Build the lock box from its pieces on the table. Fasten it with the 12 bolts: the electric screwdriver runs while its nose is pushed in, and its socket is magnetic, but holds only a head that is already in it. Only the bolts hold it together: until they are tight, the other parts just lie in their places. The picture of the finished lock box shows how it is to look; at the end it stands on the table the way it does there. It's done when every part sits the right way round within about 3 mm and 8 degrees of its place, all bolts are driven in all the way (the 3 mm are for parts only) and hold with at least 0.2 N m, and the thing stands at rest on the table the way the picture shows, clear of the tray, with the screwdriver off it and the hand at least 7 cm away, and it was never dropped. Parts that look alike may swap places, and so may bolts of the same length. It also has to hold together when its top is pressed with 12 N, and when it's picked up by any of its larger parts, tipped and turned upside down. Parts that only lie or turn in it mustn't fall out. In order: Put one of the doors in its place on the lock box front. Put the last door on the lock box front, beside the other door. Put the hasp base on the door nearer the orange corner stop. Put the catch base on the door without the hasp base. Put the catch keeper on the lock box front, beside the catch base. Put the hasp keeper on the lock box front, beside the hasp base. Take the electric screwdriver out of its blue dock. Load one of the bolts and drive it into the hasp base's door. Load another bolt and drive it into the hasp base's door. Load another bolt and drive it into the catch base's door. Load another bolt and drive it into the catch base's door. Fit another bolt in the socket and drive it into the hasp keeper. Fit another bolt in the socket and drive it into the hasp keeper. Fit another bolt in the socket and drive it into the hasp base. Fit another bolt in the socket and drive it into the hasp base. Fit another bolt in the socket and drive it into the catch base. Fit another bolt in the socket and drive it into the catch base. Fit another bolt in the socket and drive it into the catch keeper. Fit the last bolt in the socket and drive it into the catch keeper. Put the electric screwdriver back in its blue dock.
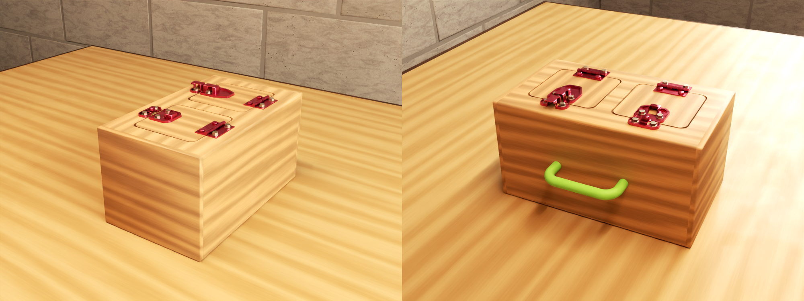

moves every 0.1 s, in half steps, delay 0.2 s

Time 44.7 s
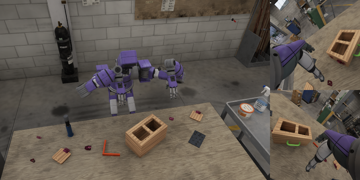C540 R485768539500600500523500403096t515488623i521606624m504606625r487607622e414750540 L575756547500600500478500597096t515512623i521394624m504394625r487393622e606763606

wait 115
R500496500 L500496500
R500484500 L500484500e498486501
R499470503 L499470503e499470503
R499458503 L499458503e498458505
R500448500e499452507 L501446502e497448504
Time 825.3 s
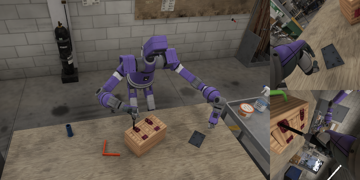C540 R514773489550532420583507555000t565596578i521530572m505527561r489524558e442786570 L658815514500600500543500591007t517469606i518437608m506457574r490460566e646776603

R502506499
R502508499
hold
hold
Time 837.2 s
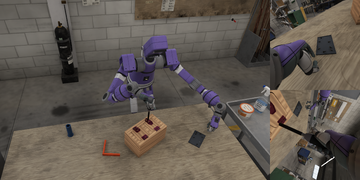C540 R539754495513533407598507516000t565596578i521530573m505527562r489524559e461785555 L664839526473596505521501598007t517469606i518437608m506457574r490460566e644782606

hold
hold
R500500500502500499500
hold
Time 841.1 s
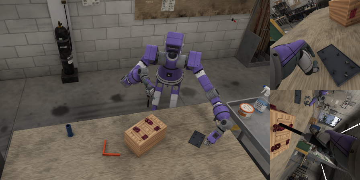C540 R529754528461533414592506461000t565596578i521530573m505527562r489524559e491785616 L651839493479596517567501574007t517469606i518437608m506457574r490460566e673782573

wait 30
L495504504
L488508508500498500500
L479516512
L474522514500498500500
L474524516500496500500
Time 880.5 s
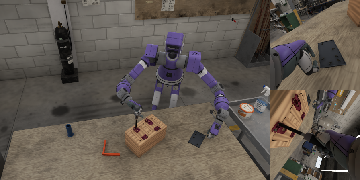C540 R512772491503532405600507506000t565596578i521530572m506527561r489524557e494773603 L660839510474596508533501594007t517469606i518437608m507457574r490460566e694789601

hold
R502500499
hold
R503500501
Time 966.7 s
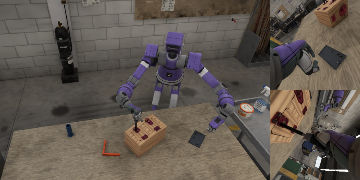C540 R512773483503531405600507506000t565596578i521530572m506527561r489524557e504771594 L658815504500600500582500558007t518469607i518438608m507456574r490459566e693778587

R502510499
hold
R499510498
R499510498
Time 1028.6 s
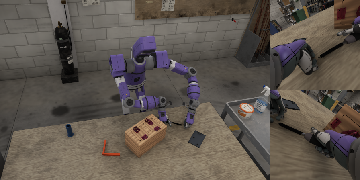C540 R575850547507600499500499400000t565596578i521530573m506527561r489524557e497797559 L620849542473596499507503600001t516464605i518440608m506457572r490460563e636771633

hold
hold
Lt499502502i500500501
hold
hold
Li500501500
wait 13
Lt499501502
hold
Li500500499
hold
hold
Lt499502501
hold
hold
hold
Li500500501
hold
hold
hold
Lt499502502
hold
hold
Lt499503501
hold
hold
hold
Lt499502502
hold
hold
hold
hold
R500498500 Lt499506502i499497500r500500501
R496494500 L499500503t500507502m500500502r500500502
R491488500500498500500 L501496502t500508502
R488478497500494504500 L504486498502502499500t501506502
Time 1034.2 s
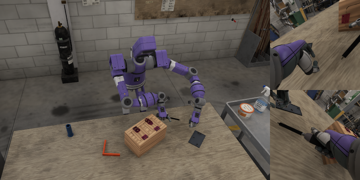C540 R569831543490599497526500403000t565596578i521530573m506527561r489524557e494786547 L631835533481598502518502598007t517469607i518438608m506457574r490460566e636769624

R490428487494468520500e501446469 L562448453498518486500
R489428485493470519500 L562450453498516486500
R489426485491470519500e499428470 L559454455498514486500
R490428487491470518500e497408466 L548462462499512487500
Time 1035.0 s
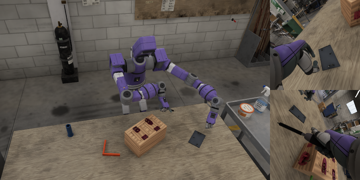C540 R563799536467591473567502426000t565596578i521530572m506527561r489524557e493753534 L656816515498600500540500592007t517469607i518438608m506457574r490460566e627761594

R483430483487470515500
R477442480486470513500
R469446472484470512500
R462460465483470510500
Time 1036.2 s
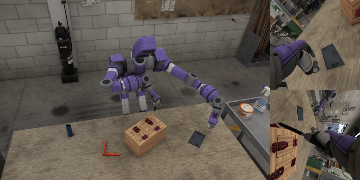C540 R541769512485561422599505485000t565596578i521530572m506527561r489524557e450735533 L658815514501600500542500591007t517469607i518438608m506457574r490460566e626760592

R447484448480468500500
R449488447480470500500
R447494448479470499500
R451502452483470497500
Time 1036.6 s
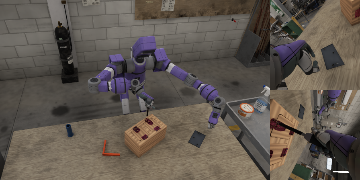C540 R530765501504547412599507508000t565596578i521530572m506527561r489524557e428737543 L658815514501600500542500591007t517469607i518438608m506457574r490460566e627760592

R455506455485474496500e447502542
R465510463488480497500
R475510474490484498500
R486510484
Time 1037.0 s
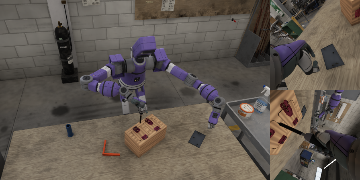C540 R521765490522535409596507526000t565596578i521530572m506527561r489524557e417739551 L657815514501600500542500591007t517469607i518438608m506457574r490460566e627760592

R495508494499496498500
hold
hold
hold
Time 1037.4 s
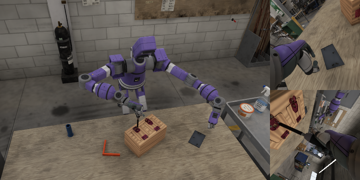C540 R518767487529531410594507532000t565596578i521530572m506527561r489524557e415740553 L658815514501600500542500591007t517469607i518438608m506457574r490460566e627760592

hold
hold
hold
hold
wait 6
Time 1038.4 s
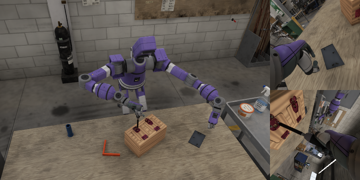C540 R518767487529532410594507532000t565596578i521530572m506527561r489524557e415740553 L658815514501600500542500591007t517469607i518438608m506457574r490460566e627760592

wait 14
R500500500
R503502501
R506504499
R508506498
R505506497
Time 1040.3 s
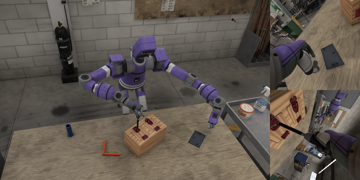C540 R519767487529531410594507532000t565596578i521530572m506527561r489524557e416740552 L658815514501600500542500591007t517469607i518438608m506457574r490460566e627760592

R502506499
R501506502
R499508503
R500508500
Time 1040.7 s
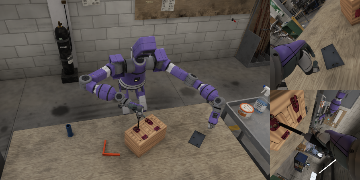C540 R520769487529532410594507532000t565596578i521530572m506527561r489524557e416741552 L658815514501600500542500591007t517469607i518438608m506457574r490460566e627760592

R500506500
R501504502
R501504502
R500498500
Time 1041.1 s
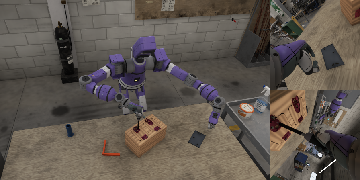C540 R520770487529531410594507532000t565596578i521530572m506527561r489524557e416742552 L658815514501600500542500591007t517469607i518438608m506457574r490460566e627760592

hold
hold
hold
hold
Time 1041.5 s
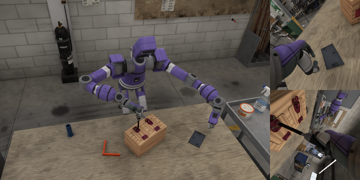C540 R520770487529532410594507532000t565596578i521530572m506527561r489524557e416742552 L658815514501600500542500591007t517469607i518438608m506457574r490460566e627760592

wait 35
R498502501
R496502502
R498502501
hold
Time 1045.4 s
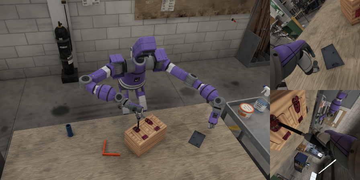C540 R519770487529532410594507532000t565596578i521530572m506527561r489524557e416742552 L658815514501600500542500591007t517469607i518438608m506457574r490460566e627760592

R501500497
R502500499
R503502501
R504502503
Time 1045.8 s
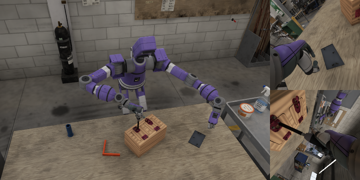C540 R519771486529532410594506532000t565596578i521530572m506527561r489524557e416742552 L658815514501600500542500591007t517469607i518438608m506457574r490460566e627760592

R502500504
R500500504
R497502504
R496502502
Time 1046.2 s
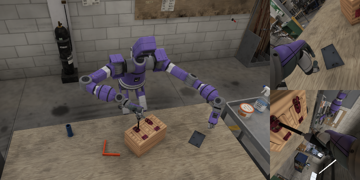C540 R520771487529532410594507532000t565596578i521530572m506527561r489524557e416743552 L658815514501600500542500591007t517469607i518438608m506457574r490460566e627760592

R497502499
R501502497
hold
hold
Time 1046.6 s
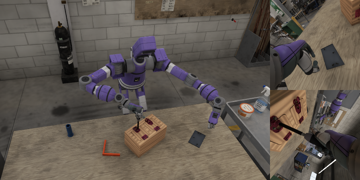C540 R519772487529532410594506532000t565596578i521530572m506527561r489524557e416743552 L658815514501600500542500591007t517469607i518438608m506457574r490460566e627760592

hold
hold
Re499534503
hold
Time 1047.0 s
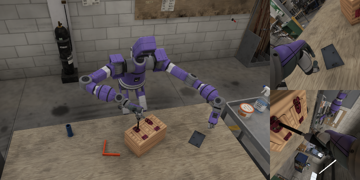C540 R519772487529532410594507532000t565596578i521530572m506527561r489524557e416743552 L658815514501600500542500591007t517469607i518438608m506457574r490460566e627760592

hold
hold
hold
hold
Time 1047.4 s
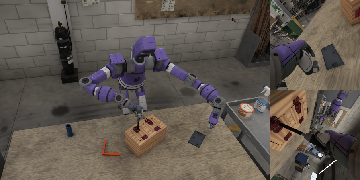C540 R519772487529532410594507532000t565596578i521530572m506527561r489524557e416747552 L658815514501600500542500591007t517469607i518438608m506457574r490460566e626760592

hold
hold
hold
hold
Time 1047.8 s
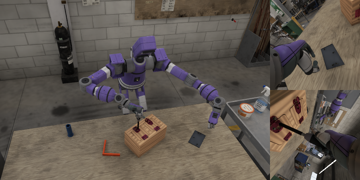C540 R519772487529532410594507532000t565596578i521530572m506527561r489524557e416747552 L658815514501600500542500591007t517469607i518438608m506457574r490460566e626760592

hold
hold
hold
hold
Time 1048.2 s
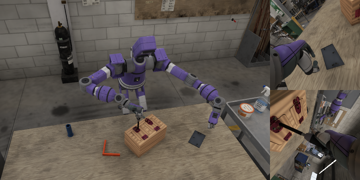C540 R519772487529532410594507532000t565596578i521530572m506527561r489524557e416747552 L658815514501600500542500591007t517469607i518438608m506457574r490460566e626760592

hold
hold
hold
hold
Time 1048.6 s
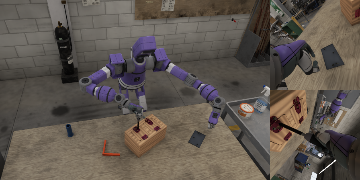C540 R519772487529532410594507532000t565596578i521530572m506527561r489524557e416747552 L658815514501600500542500591007t517469607i518438608m506457574r490460566e626760592

hold
hold
hold
hold
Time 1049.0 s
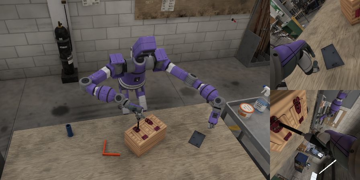C540 R519772487529532410594507532000t565596578i521530572m506527561r489524557e416747552 L658815514501600500542500591007t517469607i518438608m506457574r490460566e626760592

hold
hold
hold
hold
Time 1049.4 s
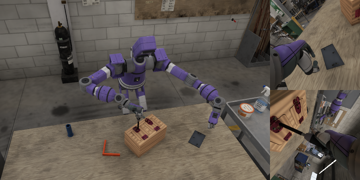C540 R519772487529532410594507532000t565596578i521530572m506527561r489524557e416747552 L658815514501600500542500591007t517469607i518438608m506457574r490460566e626760592

hold
hold
hold
hold
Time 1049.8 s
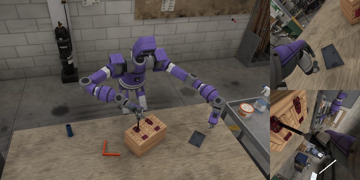C540 R519772487529532410594507532000t565596578i521530572m506527561r489524557e416747552 L658815514501600500542500591007t517469607i518438608m506457574r490460566e626760592

R502500499
R504500498
R504498498
R503498501
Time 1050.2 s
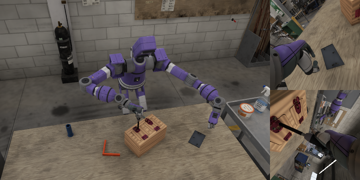C540 R520772487529532410594507532000t565596578i521530572m506527561r489524557e416747552 L658815514501600500542500591007t517469607i518438608m506457574r490460566e626760592

R499496503
R496498502
hold
R497500499
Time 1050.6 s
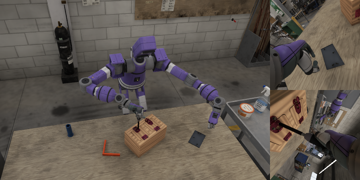C540 R520772487529532410594507532000t565596578i521530572m506527561r489524557e416747552 L658815514501600500542500591007t517469607i518438608m506457574r490460566e626760592

R498500496
R500502496
R503502496
R504502498
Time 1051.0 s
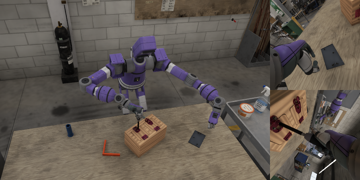C540 R519772486529532410594506532000t565596578i521530572m506527561r489524557e416747552 L658815514501600500542500591007t517469607i518438608m506457574r490460566e626760592

R503500501
R502500504
R500500504
R497500504
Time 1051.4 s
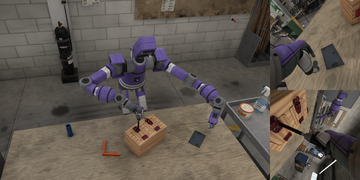C540 R520772487529532410594507532000t565596578i521530572m506527561r489524557e416747552 L658815514501600500542500591007t517469607i518438608m506457574r490460566e626760592

R496500502
R495500498
R497500495
R499500494
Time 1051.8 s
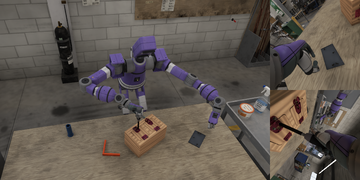C540 R519772487529532410594507532000t565596578i521530572m506527561r489524557e416747552 L658815514501600500542500591007t517469607i518438608m506457574r490460566e626760592

R501500497
R503500501
hold
hold
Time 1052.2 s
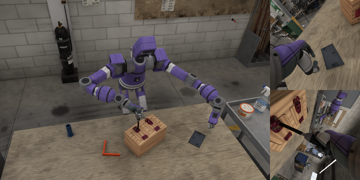C540 R519772487529532410594506532000t565596578i521530572m506527561r489524557e416747552 L658815514501600500542500591007t517469607i518438608m506457574r490460566e626760592

hold
hold
Re502546504
hold
